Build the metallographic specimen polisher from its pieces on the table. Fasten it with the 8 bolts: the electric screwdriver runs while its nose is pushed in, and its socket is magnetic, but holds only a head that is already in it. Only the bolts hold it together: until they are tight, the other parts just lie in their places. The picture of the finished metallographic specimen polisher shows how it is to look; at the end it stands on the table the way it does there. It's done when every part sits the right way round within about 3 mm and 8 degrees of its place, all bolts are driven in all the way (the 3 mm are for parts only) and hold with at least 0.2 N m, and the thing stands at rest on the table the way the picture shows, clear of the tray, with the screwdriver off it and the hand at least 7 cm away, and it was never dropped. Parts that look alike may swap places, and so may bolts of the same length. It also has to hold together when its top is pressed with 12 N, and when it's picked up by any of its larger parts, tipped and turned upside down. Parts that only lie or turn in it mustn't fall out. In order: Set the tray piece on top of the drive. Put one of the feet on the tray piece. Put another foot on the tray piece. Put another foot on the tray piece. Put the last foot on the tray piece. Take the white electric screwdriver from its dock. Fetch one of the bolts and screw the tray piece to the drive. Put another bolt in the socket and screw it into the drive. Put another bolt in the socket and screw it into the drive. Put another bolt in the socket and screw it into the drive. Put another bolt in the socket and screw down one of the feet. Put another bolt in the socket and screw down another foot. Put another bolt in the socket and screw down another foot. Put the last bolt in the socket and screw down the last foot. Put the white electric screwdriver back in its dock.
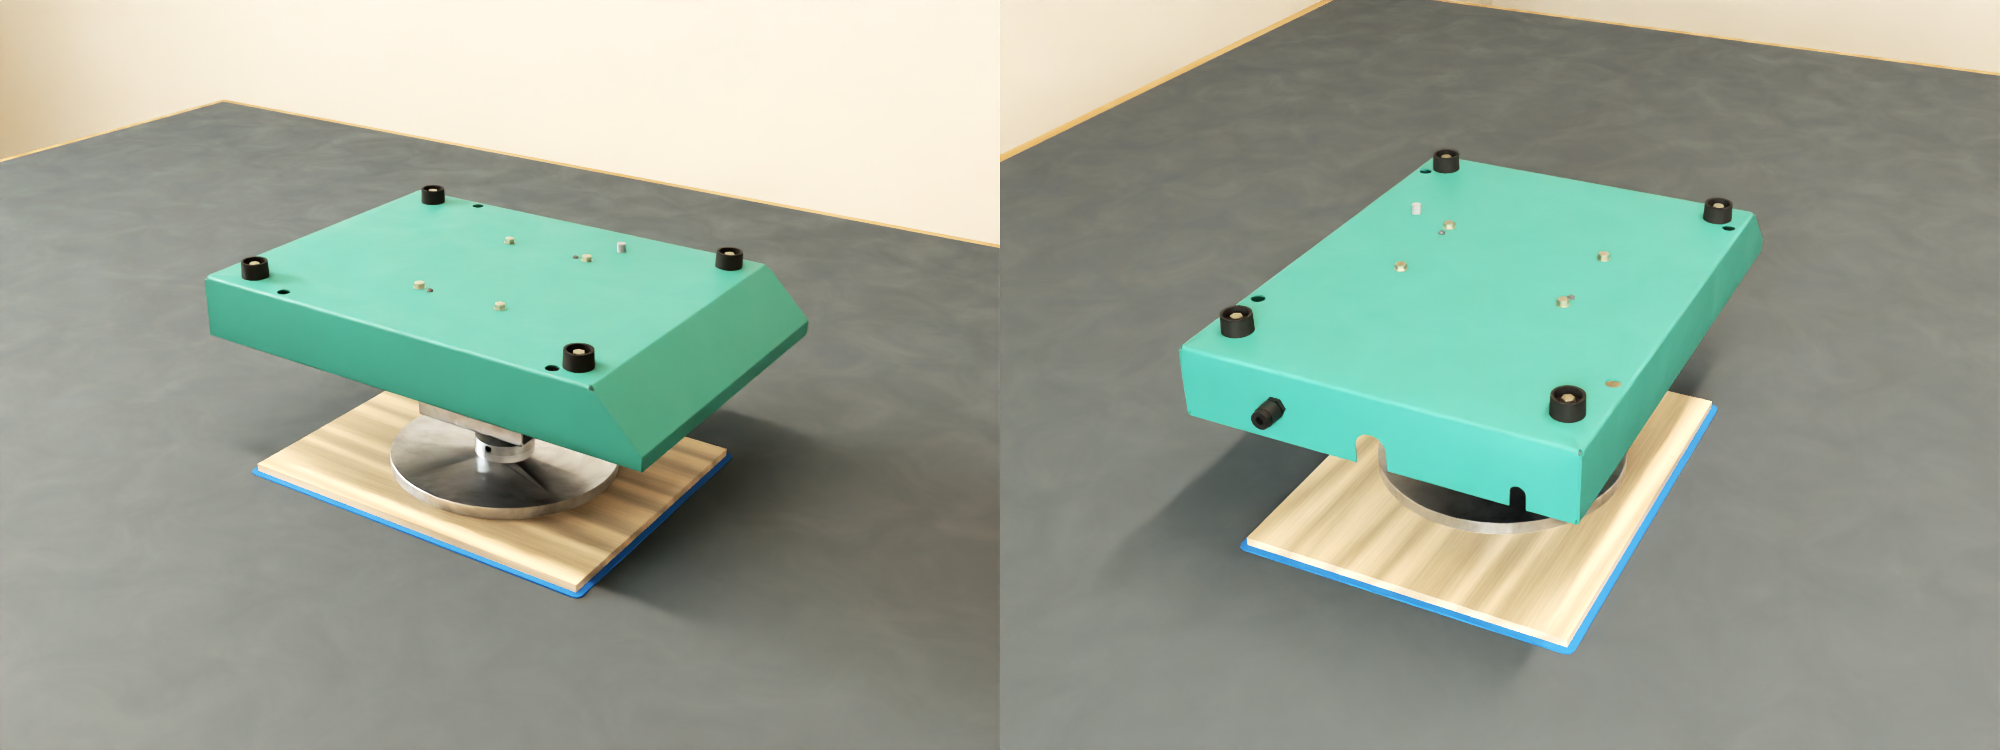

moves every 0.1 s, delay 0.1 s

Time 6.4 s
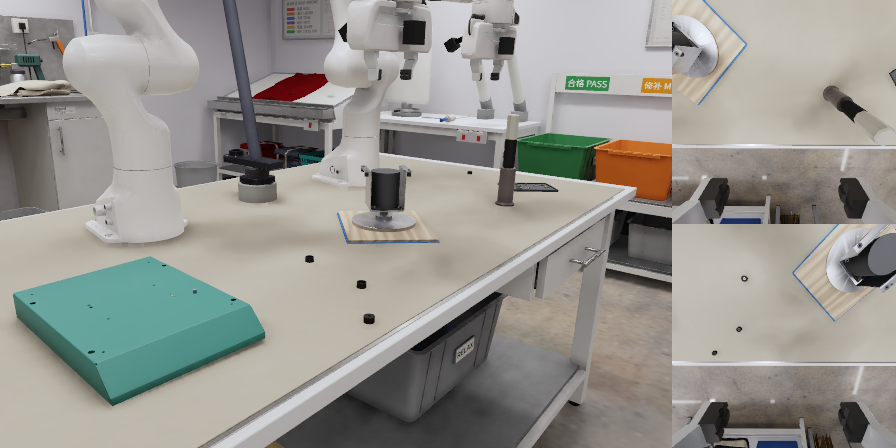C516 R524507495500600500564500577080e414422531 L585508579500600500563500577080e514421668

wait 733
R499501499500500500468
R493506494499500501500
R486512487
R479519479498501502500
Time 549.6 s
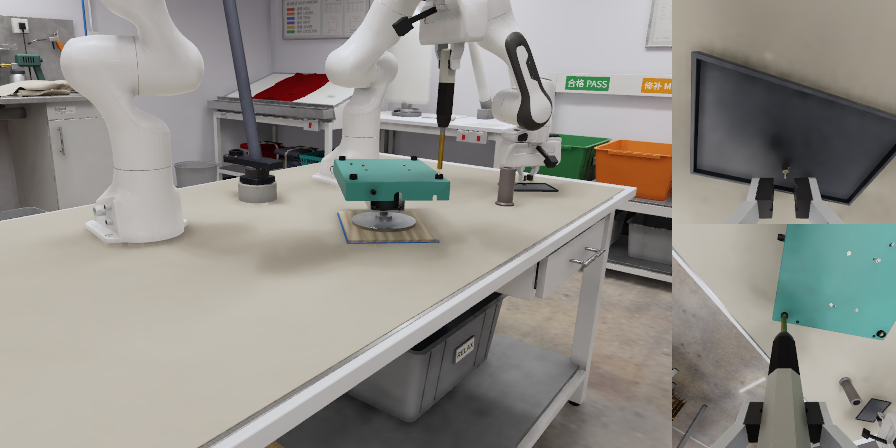C516 R553502522505600501472501596028e433429510 L642582658498600505406500467014e569447635

R501499500 L500505499
L500502500
hold
L499501501
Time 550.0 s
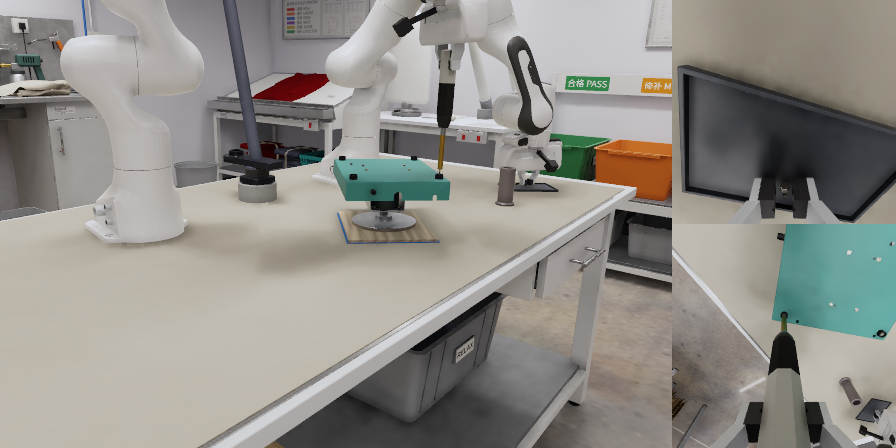C516 R553502522505600501472501596028e433429510 L642585657498600505406500467012e570448635

hold
hold
L500500500500500500497
hold
hold
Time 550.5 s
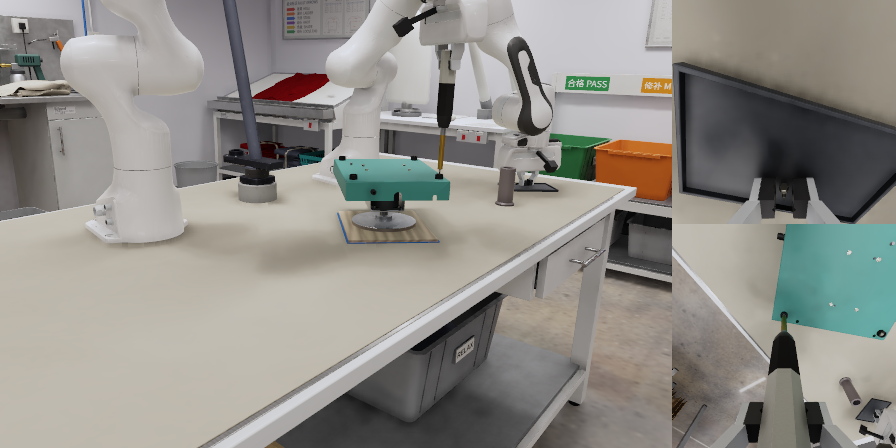C516 R553502522505600501472501596028e433429510 L642585658498600505406500467012e570448635

L500500500500500500497
hold
hold
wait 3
L502499499
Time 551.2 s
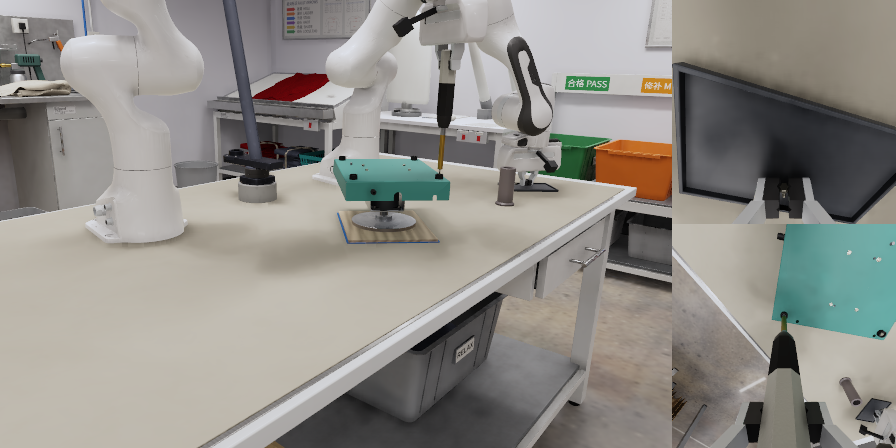C516 R553502522505600501472501596028e433429510 L642585658498600505406500467006e570448635

L503499497
L504499496
L504500496500500500505
hold
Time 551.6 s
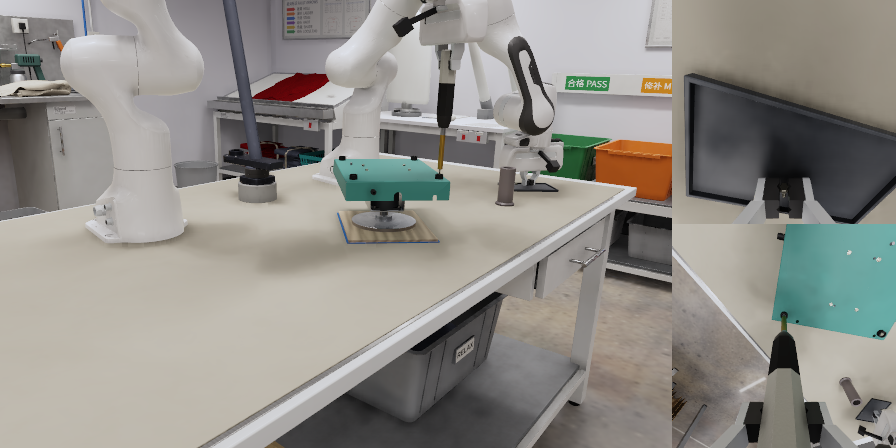C516 R553502522505600501472501596028e433429510 L643585656498600505406500467006e570448634

hold
L501500500
hold
hold
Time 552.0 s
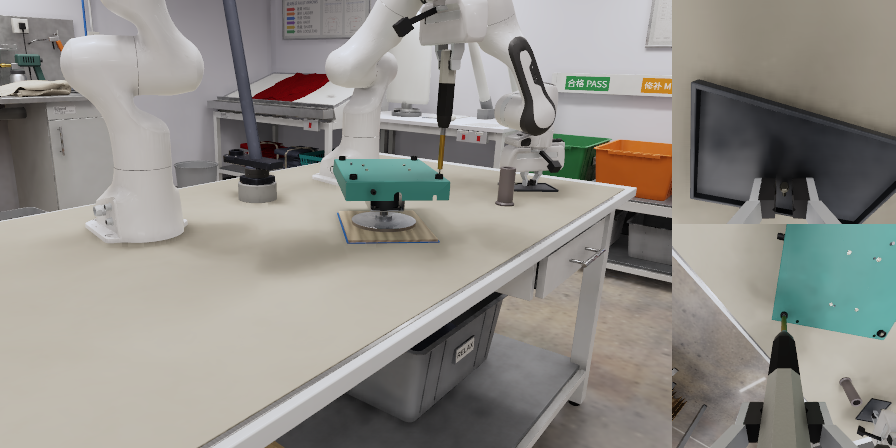C516 R553502522505600501472501596028e433429510 L644585656498600505406500467011e571449634

hold
L499494502
L498488505500500500497
L498487507500500500507
L497492507
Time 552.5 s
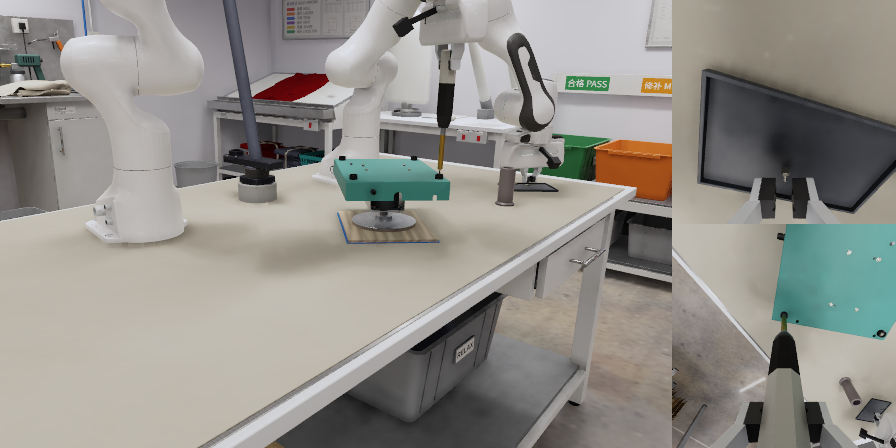C516 R553502522505600501472501596028e433429510 L644582657499600505406500467007e569447635

L498496506
L499497504
L499498503
hold
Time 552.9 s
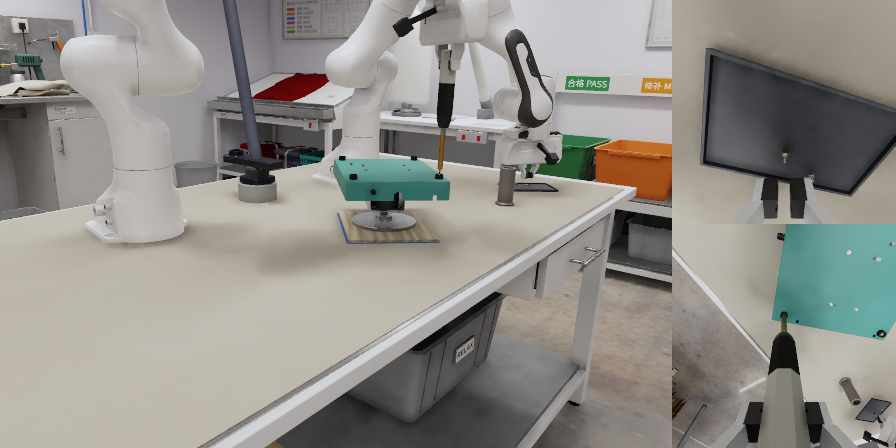C516 R553502522505600501472501596028e433429509 L643580660498600505406500467008e568445636

hold
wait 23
L499504500
R499499500 L499509500
L499512500
